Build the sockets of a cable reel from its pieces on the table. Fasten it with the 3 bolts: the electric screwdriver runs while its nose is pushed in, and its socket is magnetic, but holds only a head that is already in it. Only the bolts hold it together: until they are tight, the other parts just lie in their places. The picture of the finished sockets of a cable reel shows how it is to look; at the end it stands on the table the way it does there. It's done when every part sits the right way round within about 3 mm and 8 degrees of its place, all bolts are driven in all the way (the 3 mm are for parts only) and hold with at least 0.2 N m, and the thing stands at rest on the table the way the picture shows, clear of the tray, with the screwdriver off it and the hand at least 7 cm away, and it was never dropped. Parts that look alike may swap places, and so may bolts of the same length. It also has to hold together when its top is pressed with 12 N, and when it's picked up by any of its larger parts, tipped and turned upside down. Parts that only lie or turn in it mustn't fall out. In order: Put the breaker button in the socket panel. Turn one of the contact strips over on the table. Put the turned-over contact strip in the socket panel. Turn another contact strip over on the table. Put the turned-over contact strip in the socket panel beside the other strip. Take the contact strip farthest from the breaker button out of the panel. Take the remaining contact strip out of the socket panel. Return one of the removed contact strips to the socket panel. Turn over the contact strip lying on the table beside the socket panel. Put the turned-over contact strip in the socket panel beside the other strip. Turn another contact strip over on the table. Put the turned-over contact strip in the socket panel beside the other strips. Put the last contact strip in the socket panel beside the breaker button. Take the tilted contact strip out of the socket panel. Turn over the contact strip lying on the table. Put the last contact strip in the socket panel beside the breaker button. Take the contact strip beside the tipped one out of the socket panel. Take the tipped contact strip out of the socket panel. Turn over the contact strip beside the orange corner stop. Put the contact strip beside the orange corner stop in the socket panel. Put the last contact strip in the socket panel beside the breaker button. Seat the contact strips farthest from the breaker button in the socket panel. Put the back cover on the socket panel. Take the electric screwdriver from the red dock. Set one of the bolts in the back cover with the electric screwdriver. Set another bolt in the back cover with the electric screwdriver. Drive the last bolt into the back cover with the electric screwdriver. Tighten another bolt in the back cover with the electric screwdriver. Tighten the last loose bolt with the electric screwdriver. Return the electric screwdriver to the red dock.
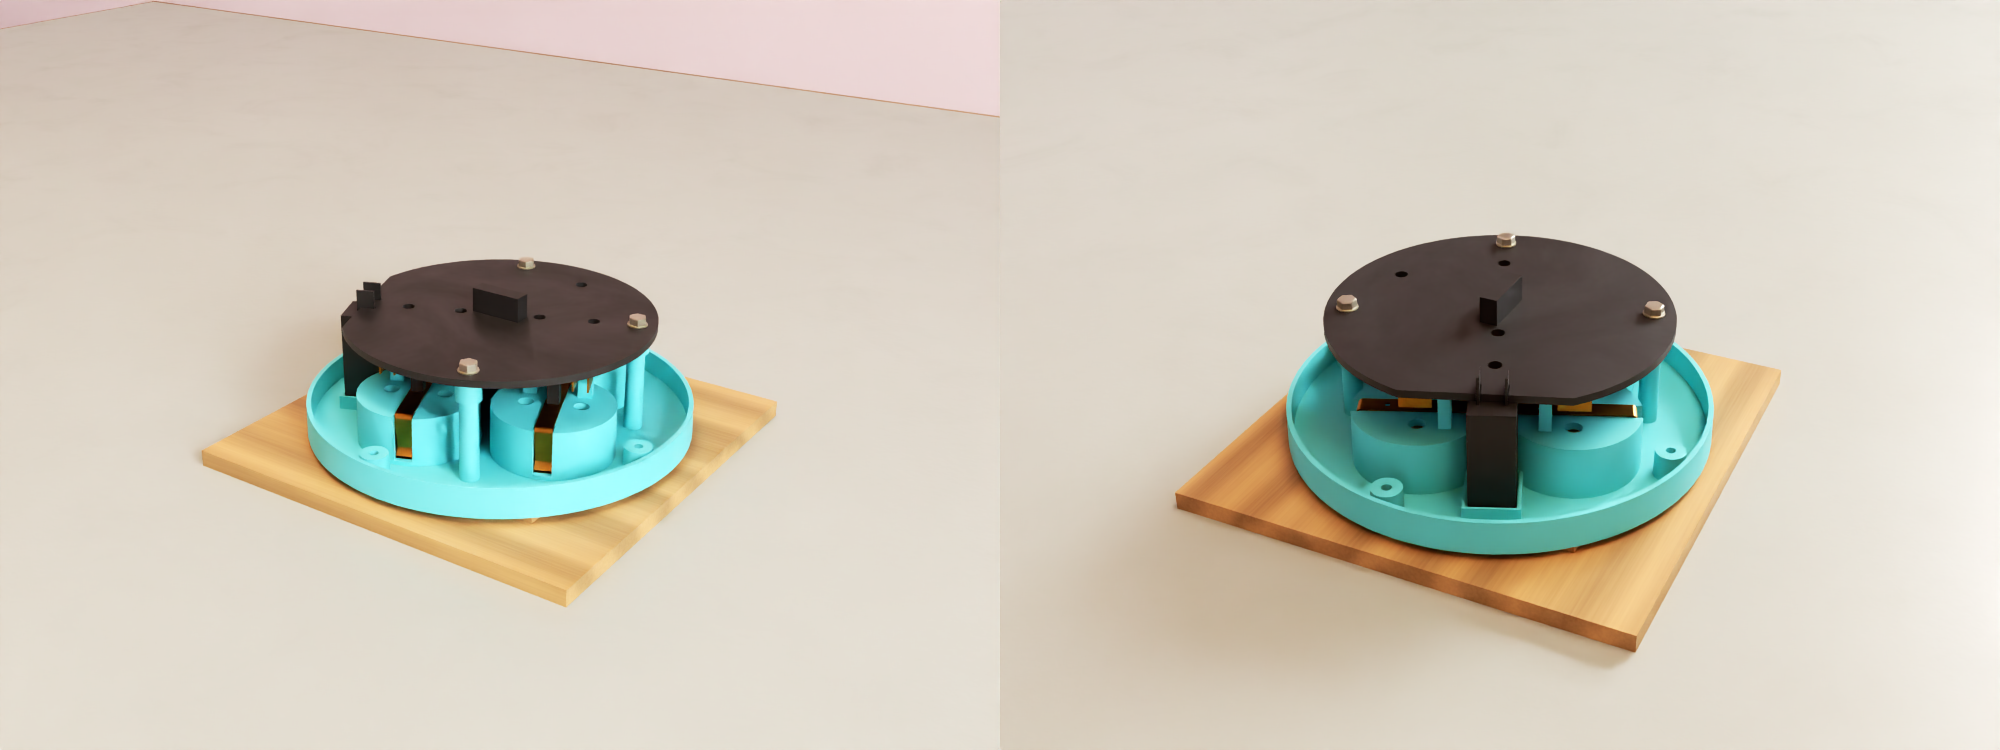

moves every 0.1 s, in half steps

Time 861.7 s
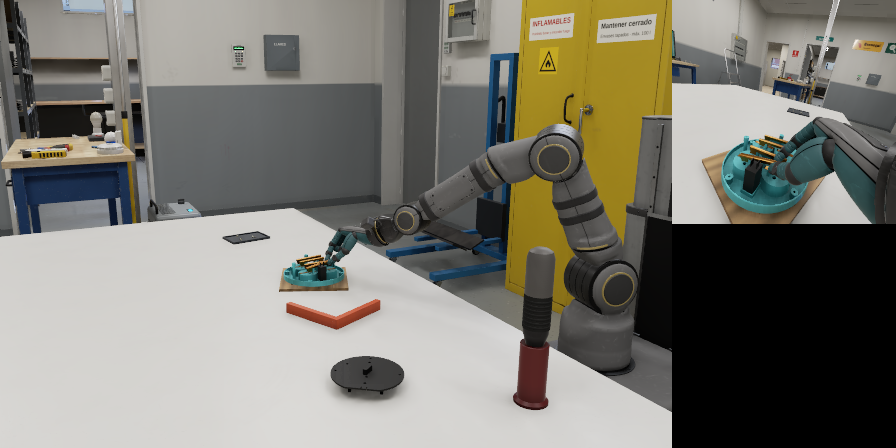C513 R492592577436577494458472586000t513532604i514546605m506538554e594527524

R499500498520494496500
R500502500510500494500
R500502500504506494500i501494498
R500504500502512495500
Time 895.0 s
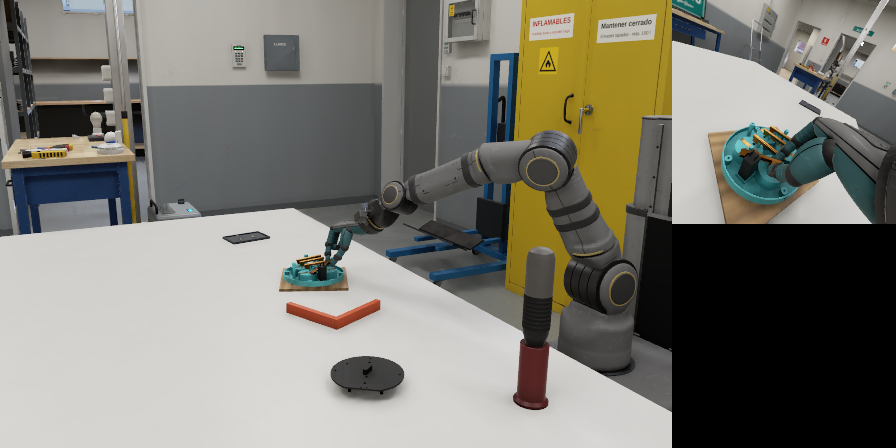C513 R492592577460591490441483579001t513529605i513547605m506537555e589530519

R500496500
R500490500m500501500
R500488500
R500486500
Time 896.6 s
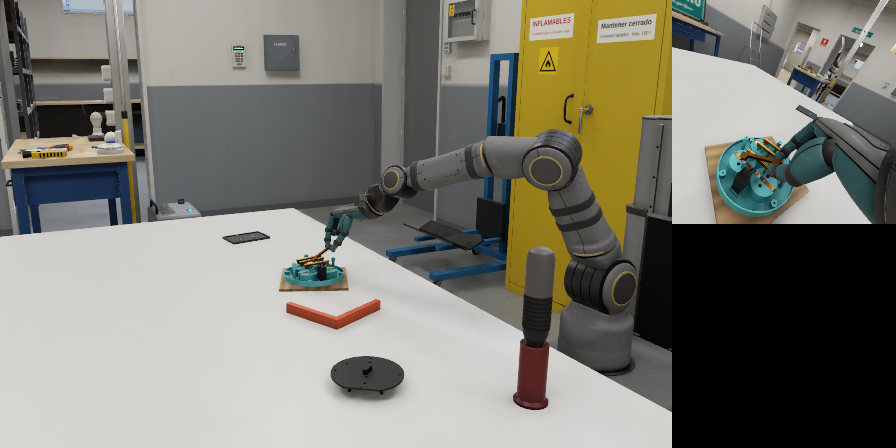C513 R492584578460591490441483579002t513529605i513548605m506538554e590529517

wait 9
Ri501494498
hold
hold
hold
Ri501493498
hold
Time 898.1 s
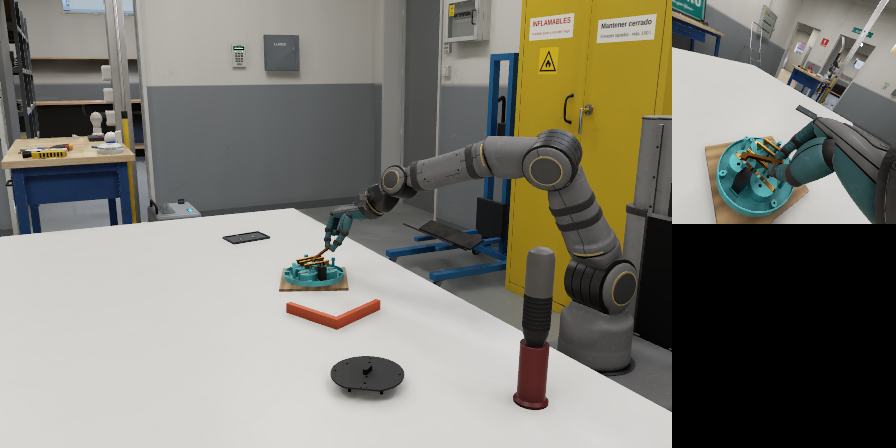C513 R492584578460591490441483579001t513529605i513548606m506538554e590529517

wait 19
R500498500
R503490501
R510480503
R523476510
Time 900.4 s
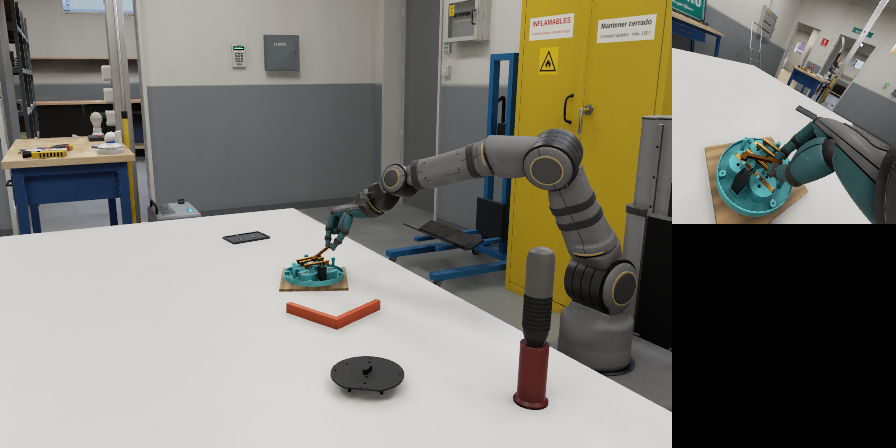C513 R493582578460591490441483579001t513529605i513548606m506538554e591529517

R538478515
R552486518
R562496520
R567500520
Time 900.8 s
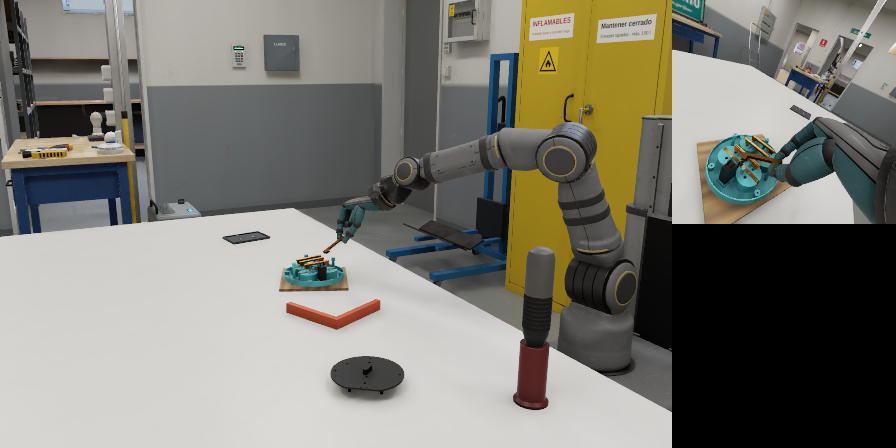C513 R501580580460591490441483579001t513529605i513548606m506538554e598526519

R564504519
R550502516t500508497
R534502510
R517502506
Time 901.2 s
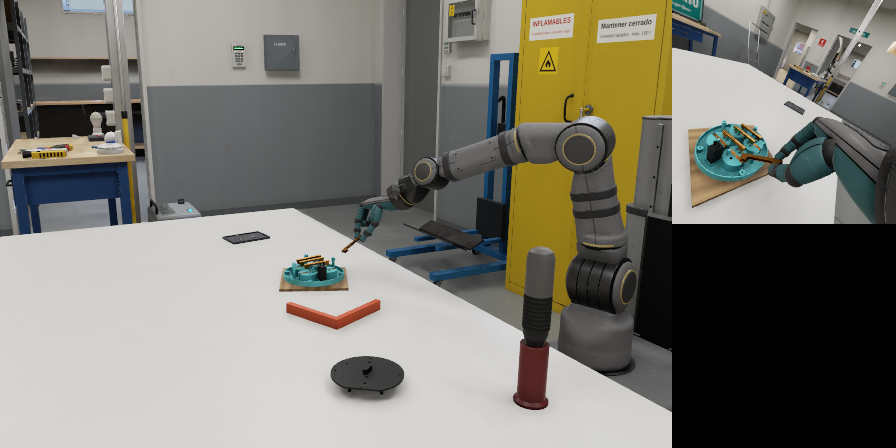C513 R510580583460591490441483579001t513530604i513548606m506538554e607523524

hold
R503500501t501507498
hold
hold
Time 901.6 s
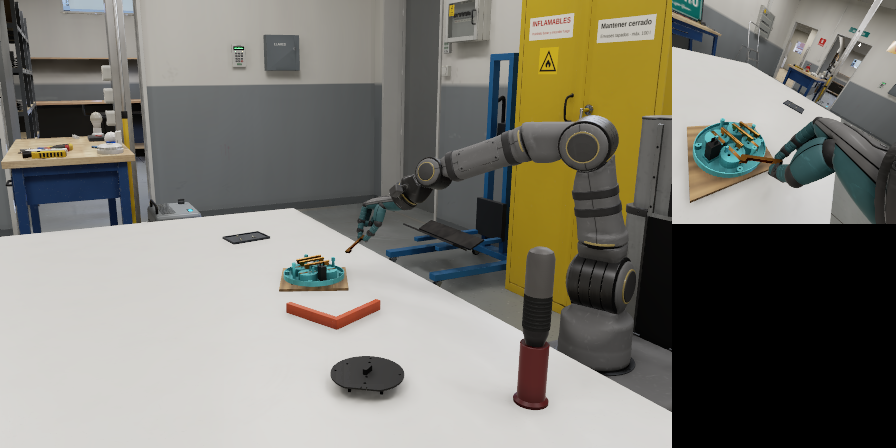C513 R511580584460591490441483579001t512530604i513548606m506538554e609523524

hold
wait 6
Rt502507498
hold
B497501500
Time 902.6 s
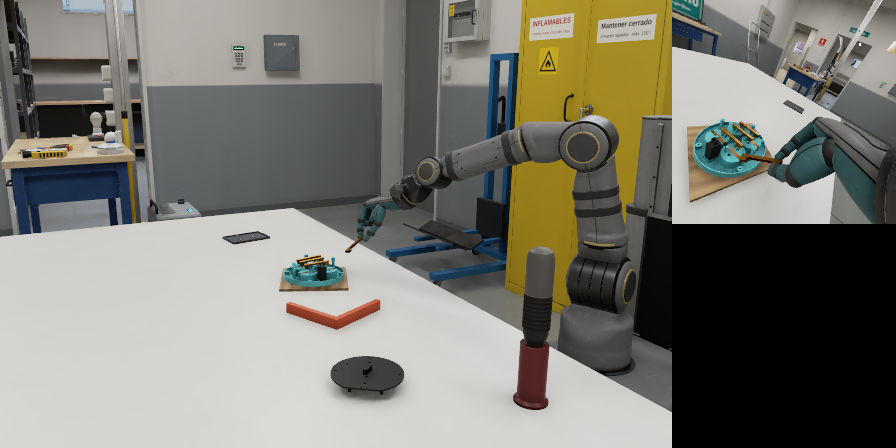C513 R511580584460591490441483579001t513530604i513548606m506538554e609523524

B486503500
B470506501
B456509502
B450511502
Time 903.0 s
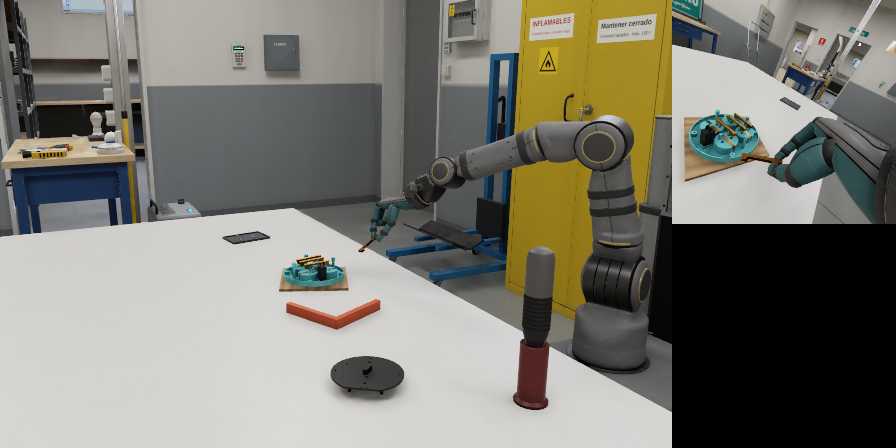C513 R521580585460591490441483579001t514529604i513548606m506538554e619523527

B452510502
Rt500507498 B461508501
B476505501
hold
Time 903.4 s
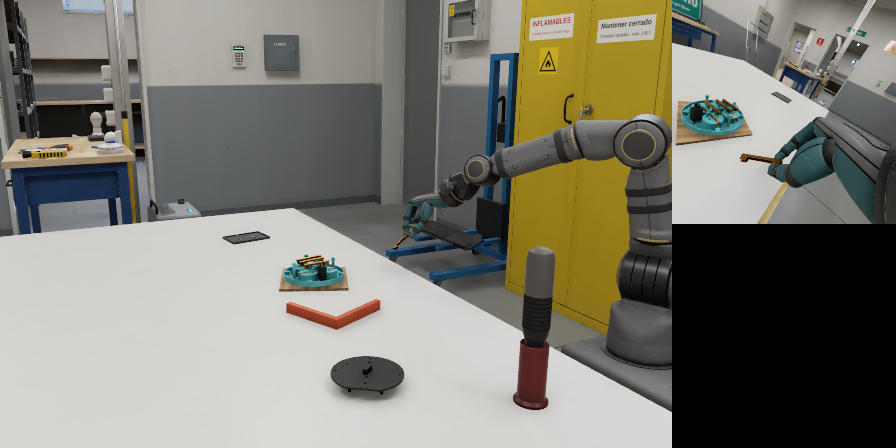C513 R538580589460591489441483579001t513530604i513548606m506538554e636523530

hold
hold
hold
hold
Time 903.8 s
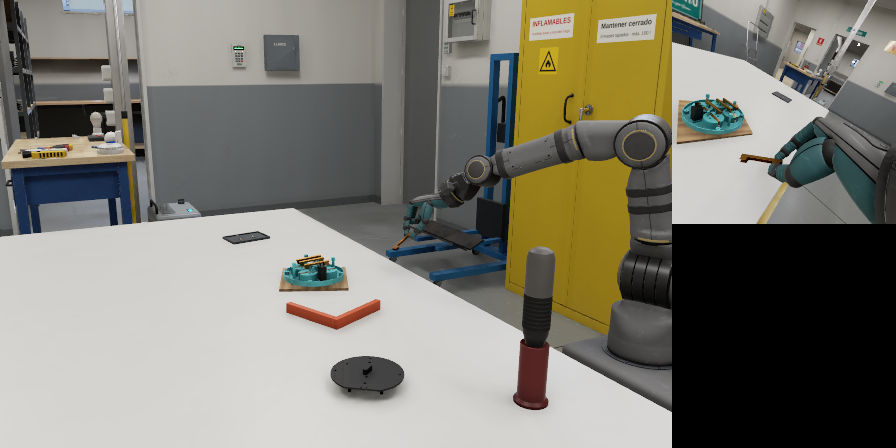C513 R538580588460591489441483579001t513530604i513548606m506538554e636523530

hold
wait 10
R497500499
R492500490497496499500
R482502477493490499500
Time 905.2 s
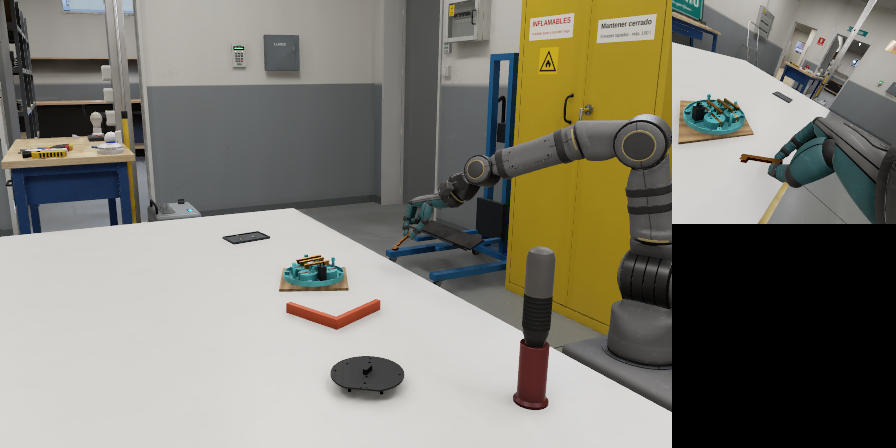C513 R537580587461591488440484578001t513530604i513548606m506538554e635523530

R469506461486482497500
R457510446480474498500
R446522436474468495500
R443536428472464496500
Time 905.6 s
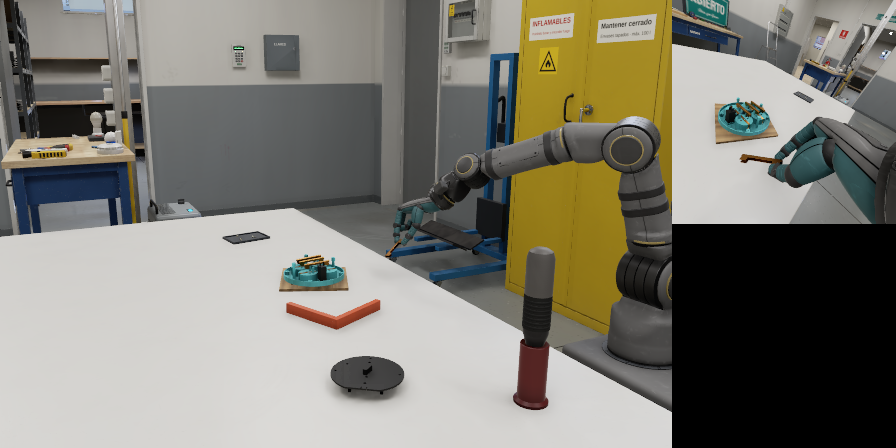C513 R530582578466590473429494570001t513530604i513548606m506538554e630524529

R454554441477468496500
R472564462482476499500
R486560482489486500500
R495546493t501507498
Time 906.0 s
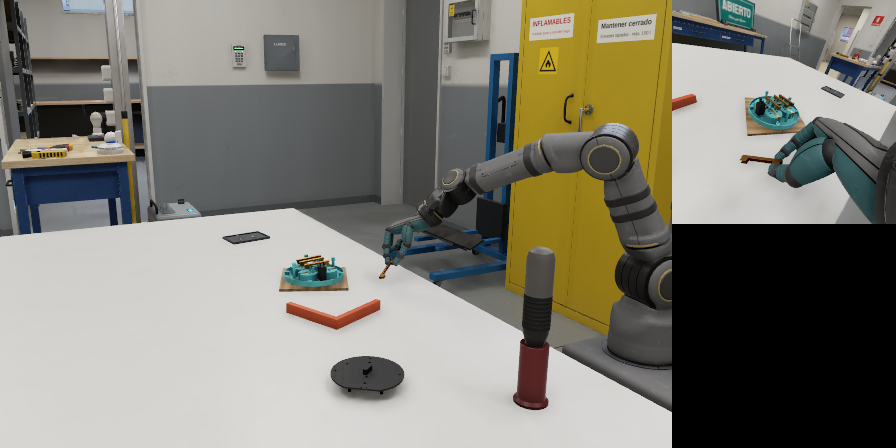C513 R526592571471587460420501560001t513530604i513548606m506538554e621527529

R498528496
hold
hold
hold
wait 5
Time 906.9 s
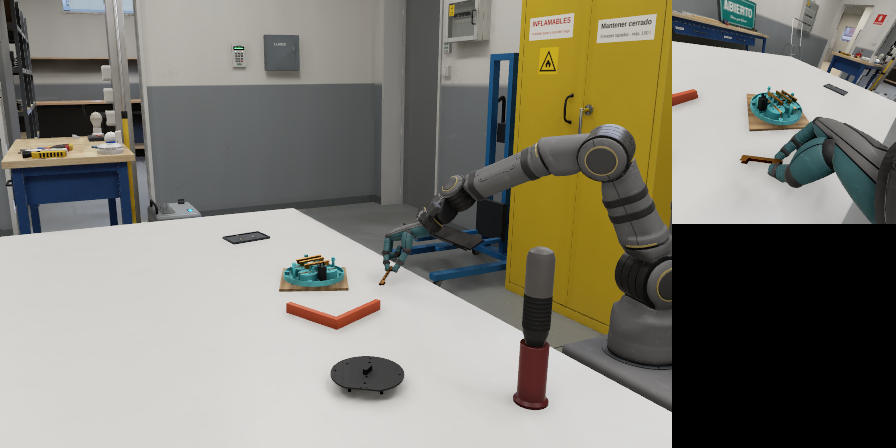C513 R526595571471587459420501560001t513530604i513548606m506538554e619528530

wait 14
R499502498
R499508498499498498500
R499514498
R497520499
R496522502
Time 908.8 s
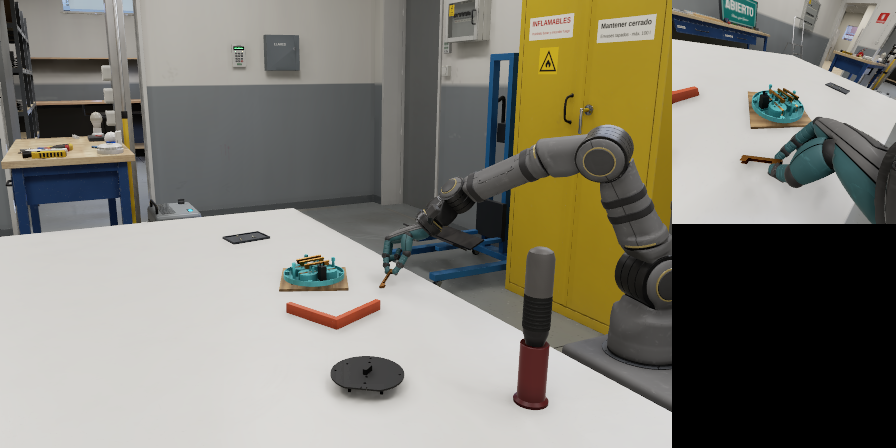C513 R526597571472587459419502559001t513530604i513548606m506538554e618528530

R496524500
R497522497
R498518496
R499516498
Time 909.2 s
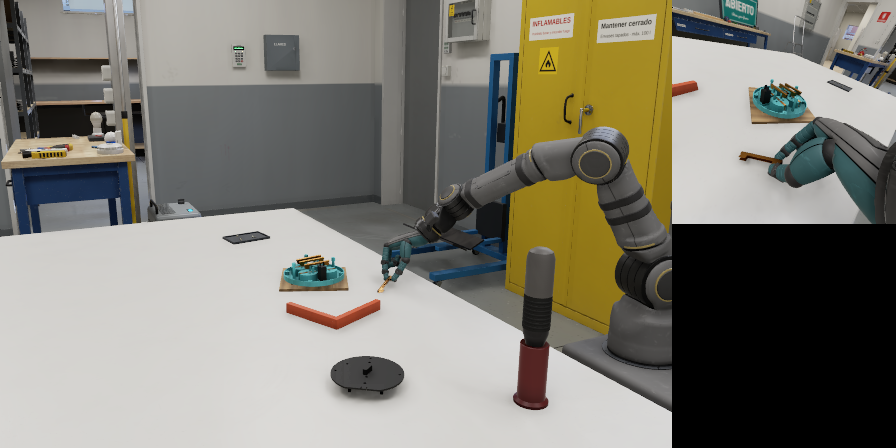C513 R525600570472587459419502559001t513530604i513548606m506538554e617529530

R497514499
R497514497
hold
hold
